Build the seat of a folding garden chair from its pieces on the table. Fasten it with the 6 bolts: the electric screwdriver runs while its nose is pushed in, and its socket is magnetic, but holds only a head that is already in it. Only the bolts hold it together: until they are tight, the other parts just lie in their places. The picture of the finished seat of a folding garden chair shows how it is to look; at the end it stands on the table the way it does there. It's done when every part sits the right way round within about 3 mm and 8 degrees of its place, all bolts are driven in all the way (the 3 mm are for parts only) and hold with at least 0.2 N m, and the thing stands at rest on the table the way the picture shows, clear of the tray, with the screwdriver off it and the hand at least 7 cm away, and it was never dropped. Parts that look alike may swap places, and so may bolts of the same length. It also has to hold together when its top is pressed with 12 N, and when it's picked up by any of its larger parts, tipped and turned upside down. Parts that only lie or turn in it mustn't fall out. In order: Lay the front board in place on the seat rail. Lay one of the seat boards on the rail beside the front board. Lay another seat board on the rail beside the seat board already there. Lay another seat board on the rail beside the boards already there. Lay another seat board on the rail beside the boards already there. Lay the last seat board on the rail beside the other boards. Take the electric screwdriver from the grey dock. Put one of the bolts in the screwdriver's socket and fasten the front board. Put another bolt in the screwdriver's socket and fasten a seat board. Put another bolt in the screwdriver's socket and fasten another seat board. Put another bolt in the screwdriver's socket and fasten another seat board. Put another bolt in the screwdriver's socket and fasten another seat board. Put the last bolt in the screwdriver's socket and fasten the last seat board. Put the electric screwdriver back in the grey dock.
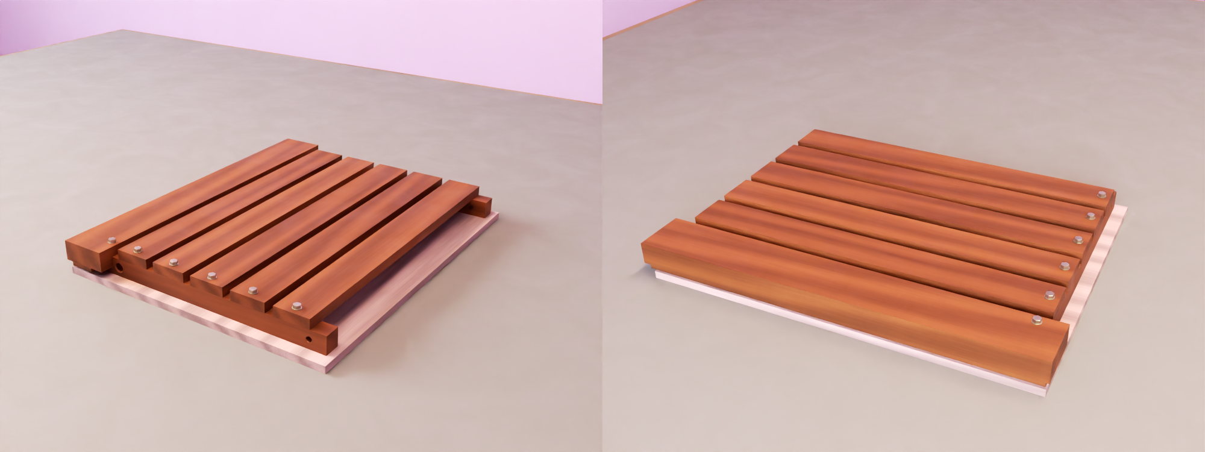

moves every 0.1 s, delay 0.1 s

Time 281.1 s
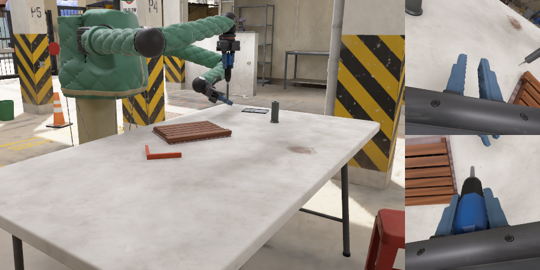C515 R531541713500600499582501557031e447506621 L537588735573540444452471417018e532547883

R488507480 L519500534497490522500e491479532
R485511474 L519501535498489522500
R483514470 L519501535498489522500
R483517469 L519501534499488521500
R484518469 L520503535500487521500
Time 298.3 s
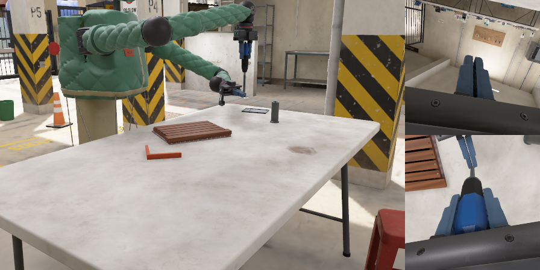C515 R550528705499600499588501548031e454496628 L550572706558515420581500559002e526568876

R498499500500542499500 L498497500
R498499499500543499500
R499498499500543500500
R498499500500542500500 L499497500
R498499500500542500500
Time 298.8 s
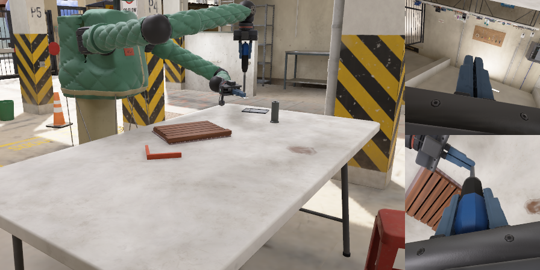C515 R550528706499600500596501474031e453494627 L550572706558515420581500559001e526568875

R498499500500543500500
R498499499500542500500e502497503
R498499499500534500500
R498498499500517500500
R498498500
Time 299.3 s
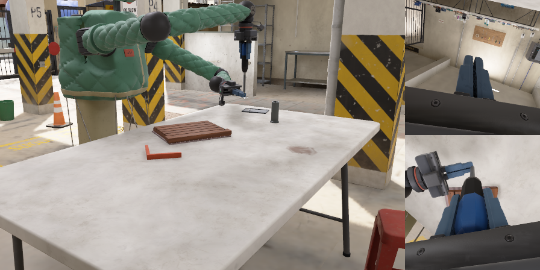C515 R550528706499600501558501418031e452492627 L550572706558515420581500559001e527568875

hold
hold
hold
L499499499
L499501499
L499503500
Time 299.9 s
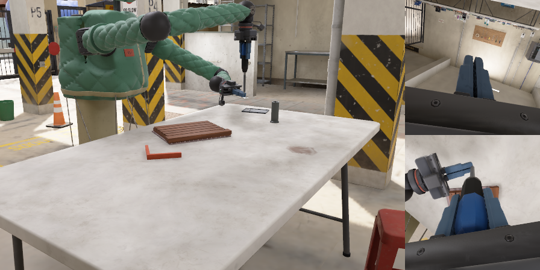C515 R550528706500600500557500418031e452491627 L550572706558514420581500559002e527568876

L499504500
L498504500e500500497
hold
hold
hold
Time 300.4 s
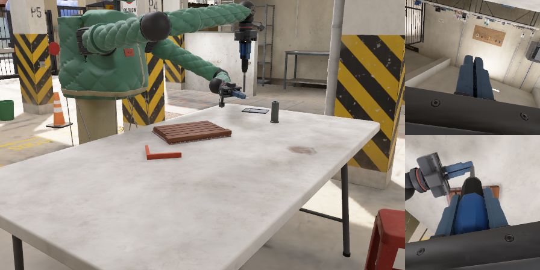C515 R550529706499600501557501418031e452491627 L550574706558514420581499559002e526569876

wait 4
L499496499
L499494499
L499494500
L499495500
L499496500
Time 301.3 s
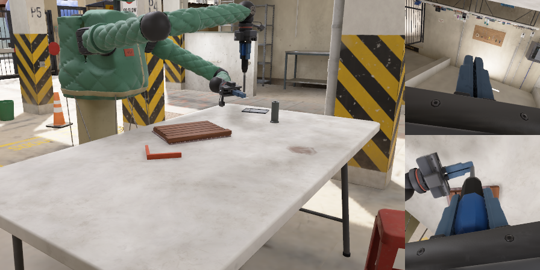C515 R550529706499600501557501418031e452491627 L550573706558514420581500559002e526568876

hold
hold
L498499500
L497499499
hold
L499498498
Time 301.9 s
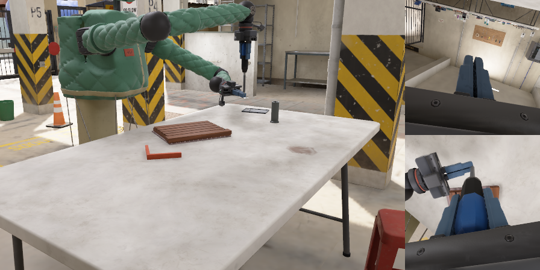C515 R550529706499600501557501418031e452491627 L550572707558514420581500559002e526568876

L500498498
hold
hold
L500498500
hold
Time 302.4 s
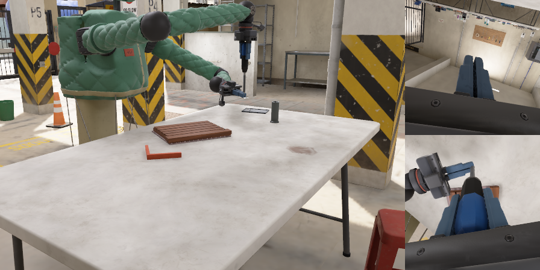C515 R550529706499600501557501418031e452491627 L550572706558514420581500559002e527568875

L500498501
L499498502
L498498502
L497498501
L497498500
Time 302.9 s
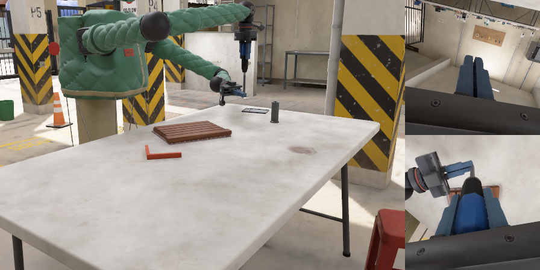C515 R550529706499600501557501418031e452491627 L551572707558514420581500559002e526568876

L497498500
L497498499
L497498498
L498498497
R498498500500500500500 L499498497
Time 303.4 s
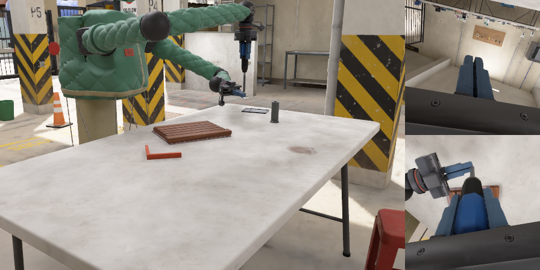C515 R550529706499600500557501418031e452491627 L550572706558514420581500559002e526568876

hold
R498497500501496500500 L500498500
R498498500501481500500
R498498499500466501500 L500499500
R499498499500458501500
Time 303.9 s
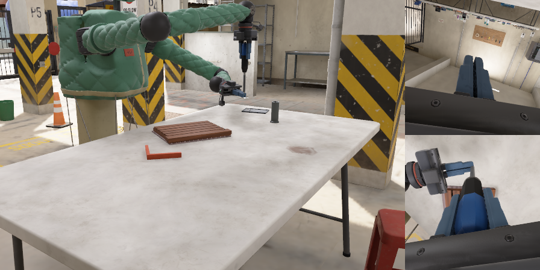C515 R550529706499600500571501430031e452491627 L550572706558514420581500559002e526568875

R499498499500457500500 L499498500
R499498500500458500500
R498498500500457500500
R498498500500458500500
R499498500501458500500
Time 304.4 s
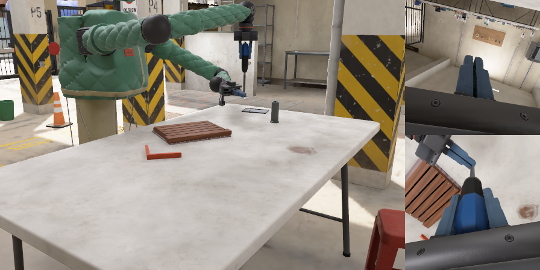C515 R550529706499600499600501501031e453494628 L550572706558514420581500559002e526568875

R499498500501458500500
R499498500500461500500
R498498499500476500500
hold
hold
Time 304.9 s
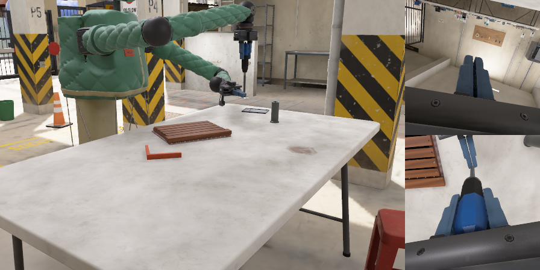C515 R550529705500600499582501557031e454496628 L550572706558514420581500559002e526568875

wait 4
L498497500
R499498500500511500500e503499503
R499498500500528500500 L499497500
R499498500499539500500 L499498500500500499500
R498499499500542500500
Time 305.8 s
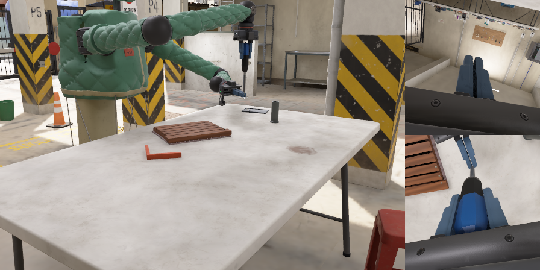C515 R550528705499600499591501541031e453495628 L550572706558514420581500559002e526568876

R498498499500542500500 L498498499
R498498499499543500500
R498498500499542500500
R498498500500543500500
R498498500500542500500
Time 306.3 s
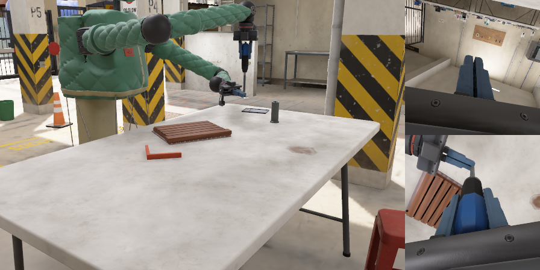C515 R550528706499600500593501464031e453493628 L550572706558514420581499559002e526568875

R498498499500543500500
R499498499499533500500
R499498499499515500500
R498498500
hold
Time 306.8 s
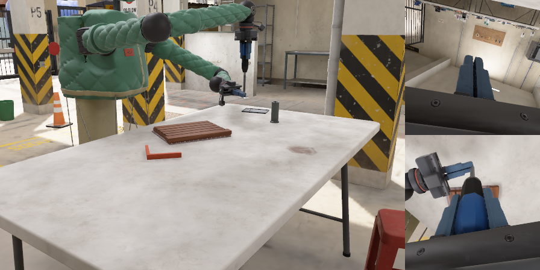C515 R550528706498600500557501418031e453492628 L550572706558514420581499559002e526568875

hold
L499498499
hold
hold
R499498500500495500500e503501503
R499498500500479500500
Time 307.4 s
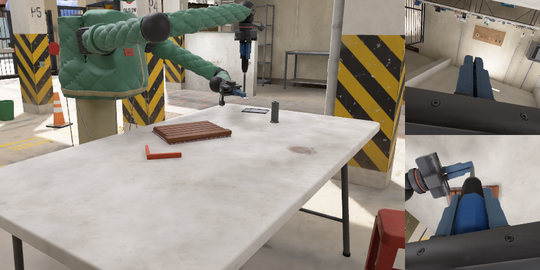C515 R550528706499600500558501418031e453492628 L550572706558514420581499559002e526568875

R498498499500465500500
R498498499501458500500
R498499499501458500500 L499498500
R499499500500458500500
R499498500500458500500
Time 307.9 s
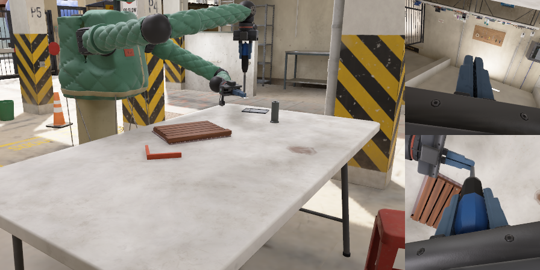C515 R550529706499600500596501471031e453493627 L550572706558514420581499559002e527568875

R498498500500458500500
R498498500500457500500e504505503
R498499500500458500500
R499498500500463500500
R498499500500478500500
